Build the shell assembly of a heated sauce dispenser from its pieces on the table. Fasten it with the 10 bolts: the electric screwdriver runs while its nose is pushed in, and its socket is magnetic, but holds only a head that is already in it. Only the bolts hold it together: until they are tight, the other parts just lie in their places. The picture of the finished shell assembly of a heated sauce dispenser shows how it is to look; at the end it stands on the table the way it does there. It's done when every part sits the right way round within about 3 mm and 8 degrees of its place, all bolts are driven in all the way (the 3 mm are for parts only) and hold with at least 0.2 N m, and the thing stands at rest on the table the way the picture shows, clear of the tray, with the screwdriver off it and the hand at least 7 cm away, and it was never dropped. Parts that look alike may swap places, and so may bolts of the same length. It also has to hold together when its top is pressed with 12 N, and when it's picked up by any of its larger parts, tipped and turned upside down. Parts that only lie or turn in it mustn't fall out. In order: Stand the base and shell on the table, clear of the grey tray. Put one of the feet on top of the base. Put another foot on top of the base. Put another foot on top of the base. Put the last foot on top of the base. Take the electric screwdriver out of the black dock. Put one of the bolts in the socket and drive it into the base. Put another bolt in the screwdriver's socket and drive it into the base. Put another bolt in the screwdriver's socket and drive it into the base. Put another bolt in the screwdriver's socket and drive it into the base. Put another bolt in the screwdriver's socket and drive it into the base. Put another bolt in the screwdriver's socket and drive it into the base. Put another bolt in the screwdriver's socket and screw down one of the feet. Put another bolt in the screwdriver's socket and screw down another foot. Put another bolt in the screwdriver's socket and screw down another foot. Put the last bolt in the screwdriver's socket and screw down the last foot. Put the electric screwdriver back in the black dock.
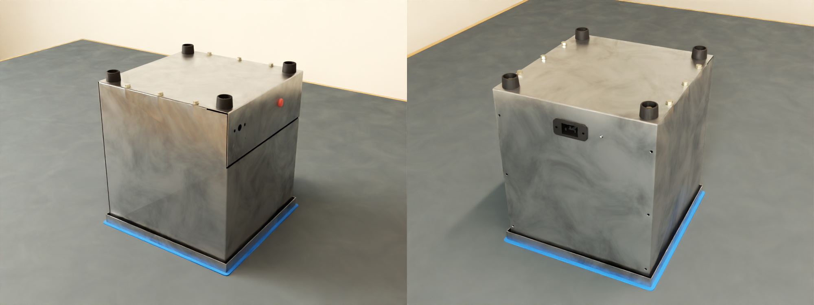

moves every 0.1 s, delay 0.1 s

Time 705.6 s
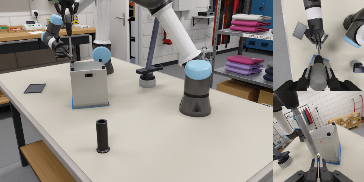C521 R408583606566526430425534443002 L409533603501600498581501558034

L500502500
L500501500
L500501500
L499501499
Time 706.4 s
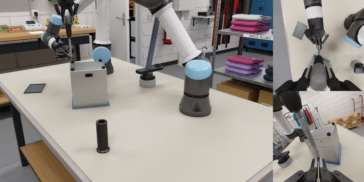C521 R408583606566526430425534443002 L408534603501600498581501558034

L498500499
hold
R500500500499500502500 L499500499
R499500500495500506500
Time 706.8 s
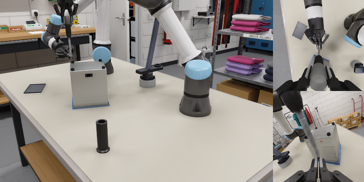C521 R408583606566526429425534443002 L408535603501600498581500558034

R498500499492499510500
R498500499491499512500
R499500499491500512500 L501500500
R499500499490500512500
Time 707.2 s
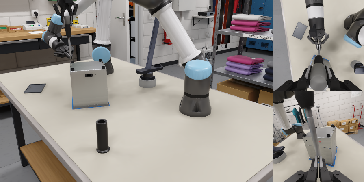C521 R407584605562528427422515439002 L408535602501600499581500558034

R499500499491500511500 L501500501499501500500
R499500500495500506500 L500499501500506500500
L500499501500511500500
L500499500500513500500
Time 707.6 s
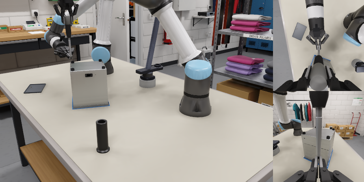C521 R406583605559527424421500438002 L408535603501600498585500553034

L501499500500514500500
L501499500500514500500
L500499500500512500500
L500499500500507500500
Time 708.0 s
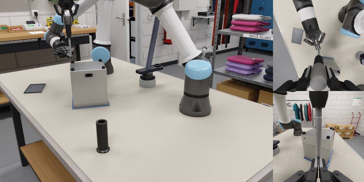C521 R406584605559527424421500438002 L408535603500600498594501535034

hold
hold
hold
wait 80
R500500500500500501503
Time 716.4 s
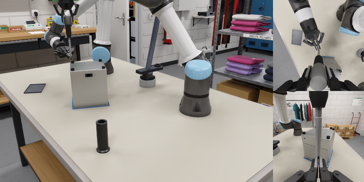C521 R406584605559527424421500438002 L408535603500600498595501531034

hold
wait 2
L500499500
L500495500
L501489498
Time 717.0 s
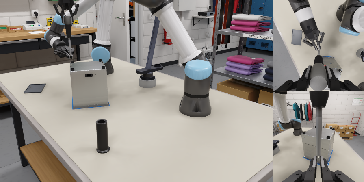C521 R406584605559528424421499438008 L408535603500600498595501531034

R497499503 L504488486
R493498507500500500512 L507491472
R484500511502498503500 L510494460
R475504513504495507500 L513497454
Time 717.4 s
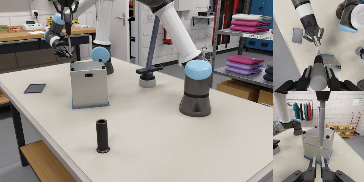C521 R405583607559528424421499438020 L409531597500600498595501531034

R467514508508491513500 L514499450
R462524501512487519500 L514499448
R460529497513486521500 L514498450
R458530496514485523500 L513498450
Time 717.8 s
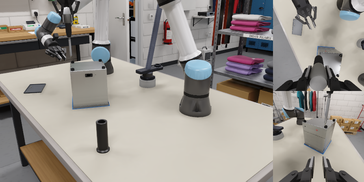C521 R392589610561547436430493429020 L415530575500600499595500531034

R458529497514485523500 L513498451
R458529497514486523500 L513498451
R457530497514486524500 L513498450
R457530497513486524500 L513499453
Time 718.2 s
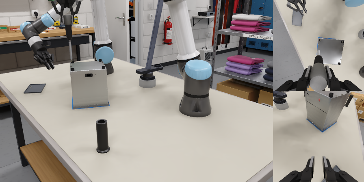C521 R373602609553576461452489413020 L421530553500600499595501531034

R457529497513486524500 L510502462
R458528497513486523500 L507505473
R462525497512487521500 L504506486
R467522498511489519500 L502504496
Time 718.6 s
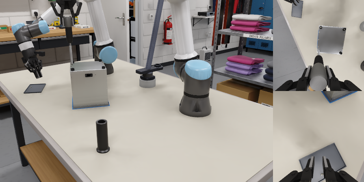C521 R355615608530595487474495403020 L425531537500600499595500531034

R476515498508492515500 L500503500
R485510498505495510500 L500502501
R493505499 L500502501
R498502500501499502500 L500501500
